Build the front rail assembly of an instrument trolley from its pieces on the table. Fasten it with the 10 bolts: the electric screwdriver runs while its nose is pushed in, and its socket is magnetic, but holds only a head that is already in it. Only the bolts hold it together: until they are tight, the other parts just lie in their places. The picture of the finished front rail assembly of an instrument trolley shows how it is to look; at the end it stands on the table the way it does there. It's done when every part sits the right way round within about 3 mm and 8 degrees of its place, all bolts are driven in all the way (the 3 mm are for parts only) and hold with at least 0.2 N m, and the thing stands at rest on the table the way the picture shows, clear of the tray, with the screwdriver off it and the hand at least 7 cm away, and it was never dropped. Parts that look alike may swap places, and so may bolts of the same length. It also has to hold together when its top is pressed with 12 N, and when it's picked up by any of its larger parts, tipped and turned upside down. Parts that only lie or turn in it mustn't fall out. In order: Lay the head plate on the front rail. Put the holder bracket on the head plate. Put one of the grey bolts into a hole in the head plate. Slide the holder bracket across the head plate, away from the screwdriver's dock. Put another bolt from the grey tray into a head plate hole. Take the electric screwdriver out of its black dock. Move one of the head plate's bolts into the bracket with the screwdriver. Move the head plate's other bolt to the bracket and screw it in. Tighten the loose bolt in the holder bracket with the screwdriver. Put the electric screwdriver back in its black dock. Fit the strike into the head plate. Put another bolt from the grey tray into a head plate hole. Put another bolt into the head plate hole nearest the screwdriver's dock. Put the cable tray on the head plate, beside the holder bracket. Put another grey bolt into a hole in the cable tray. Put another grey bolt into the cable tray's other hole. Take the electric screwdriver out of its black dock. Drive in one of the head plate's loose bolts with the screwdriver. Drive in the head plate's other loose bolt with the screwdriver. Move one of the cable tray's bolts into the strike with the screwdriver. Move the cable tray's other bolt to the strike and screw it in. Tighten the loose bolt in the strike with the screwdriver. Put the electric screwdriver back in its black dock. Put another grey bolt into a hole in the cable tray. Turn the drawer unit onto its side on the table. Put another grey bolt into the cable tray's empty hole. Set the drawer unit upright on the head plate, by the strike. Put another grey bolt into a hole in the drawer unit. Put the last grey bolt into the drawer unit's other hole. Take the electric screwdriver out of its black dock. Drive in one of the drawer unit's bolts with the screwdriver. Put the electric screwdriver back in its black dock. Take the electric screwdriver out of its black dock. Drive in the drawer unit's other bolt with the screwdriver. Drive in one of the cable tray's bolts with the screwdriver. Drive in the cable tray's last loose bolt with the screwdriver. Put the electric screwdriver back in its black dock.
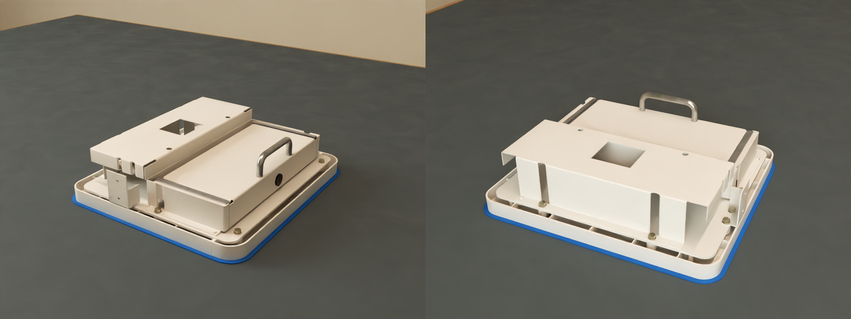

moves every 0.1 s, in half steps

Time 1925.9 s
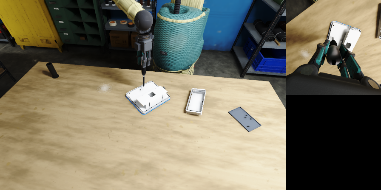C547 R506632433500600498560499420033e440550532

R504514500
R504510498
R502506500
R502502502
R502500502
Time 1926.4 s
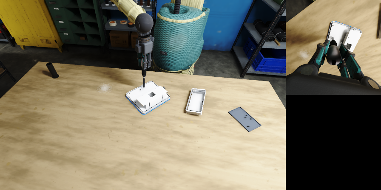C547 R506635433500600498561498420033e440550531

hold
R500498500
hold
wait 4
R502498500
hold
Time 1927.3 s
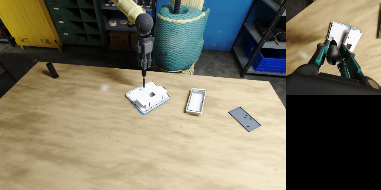C547 R506635433500600498561499420033e440550531

R502500500
R502500500
hold
hold
hold
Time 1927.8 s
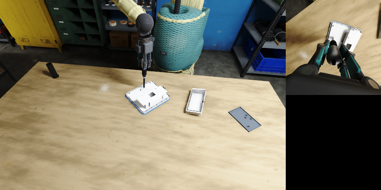C547 R506635433500600498561499420033e440550530

hold
hold
hold
hold
hold
hold
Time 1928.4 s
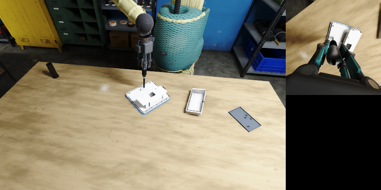C547 R506635433500600498561499420033e440550530

R500494500
R500488500
R498488498
R496494496
R494500496
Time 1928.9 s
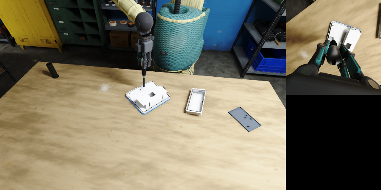C547 R506633432500600498561499420033e440550531

R494502496
R494500496
R494500496
hold
hold
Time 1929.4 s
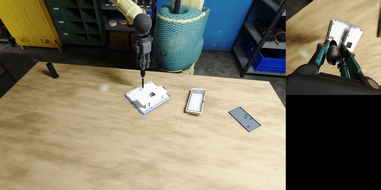C547 R504634431500600498561499420033e440550530

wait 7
R500500500
hold
hold
hold
hold
hold
R502500500
hold
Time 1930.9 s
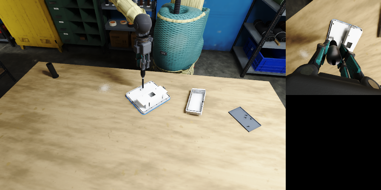C547 R504635431500600498561498420033e440551530

hold
hold
hold
R500498500
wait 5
R502500498
R502502498
R502504496
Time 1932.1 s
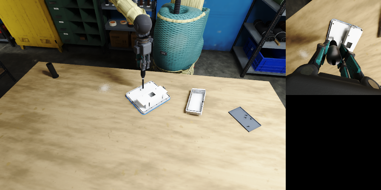C547 R504635431500600498561499420033e440551530

R502502498
hold
R502500502
hold
hold
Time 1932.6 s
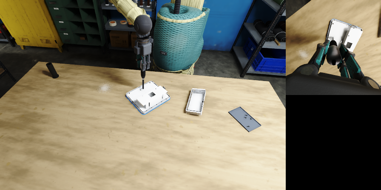C547 R505636431500600498561498420033e440551529

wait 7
R502500500
R502502500
R500506500
R500508502
R500508502
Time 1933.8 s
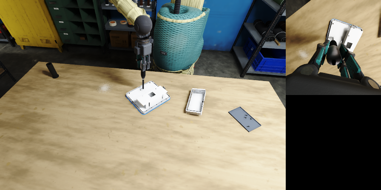C547 R505636431500600498560498420033e440551529

hold
R500508500
hold
R500508500
R502508500
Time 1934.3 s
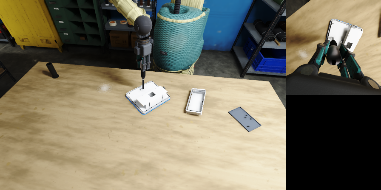C547 R505637431500600498560498420033e440551529

hold
hold
hold
R500508500
R500508498
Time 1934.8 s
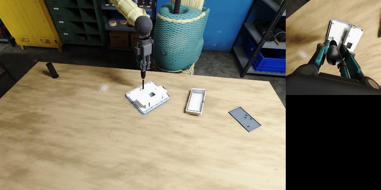C547 R505637431500600498561498420033e440551529

hold
hold
hold
hold
hold
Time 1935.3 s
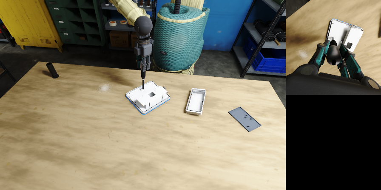C547 R505637431500600498561499420033e440551529

hold
R500508500
hold
R500508500e492510496
R500508498
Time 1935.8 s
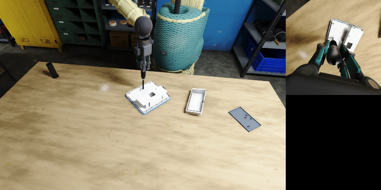C547 R505637431500600498561499420033e440551529

R500510498
hold
hold
hold
hold
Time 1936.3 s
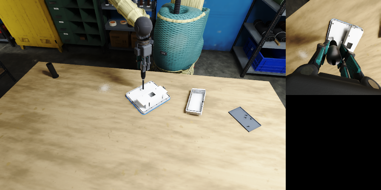C547 R505637430500600498560499420033e440552528

hold
hold
hold
hold
R500506500
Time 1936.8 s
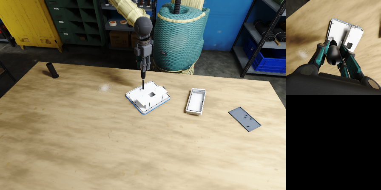C547 R505637431500600499561499420033e440552528

hold
hold
hold
hold
hold
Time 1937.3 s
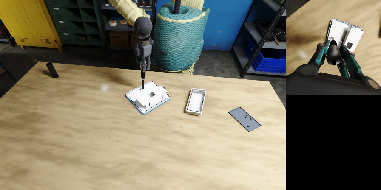C547 R505637431500600498561499420033e439552528

hold
hold
hold
hold
R500498498
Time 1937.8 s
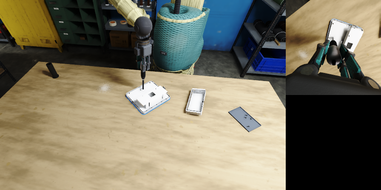C547 R505637431500600498561499420033e439552528

R502476498
R504466498
R504472500
hold
R500498500
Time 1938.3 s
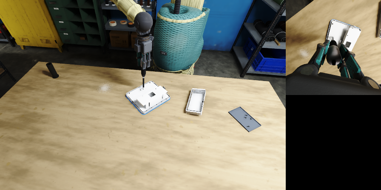C547 R505632430500600498561499420033e440550530

hold
hold
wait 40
R500498500
R494496496
R488494491
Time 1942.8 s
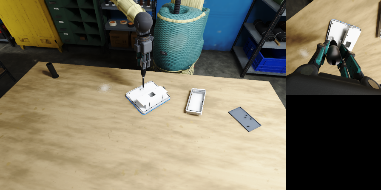C547 R505632430500600498561499420033e440550530

R488492491
R490494496
R494494498
hold
hold
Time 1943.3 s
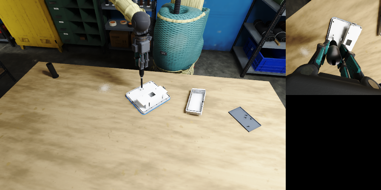C547 R502631429500600498561498420033e440551530

hold
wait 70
R498504496
R494510492
R492514494
R494514498
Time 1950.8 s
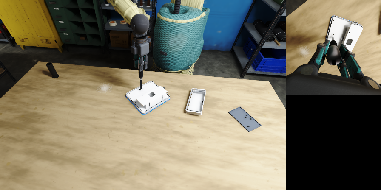C547 R501634427500600498561499420032e439552529

R496510500
R500506500
R500504500
hold
R500500500
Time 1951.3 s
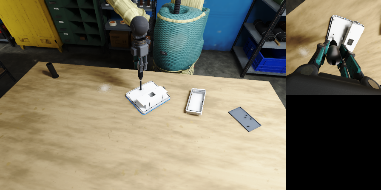C547 R501635427500600498561499420032e439552528

R500502500
R500504500
R500508500
R500510500
R500512500
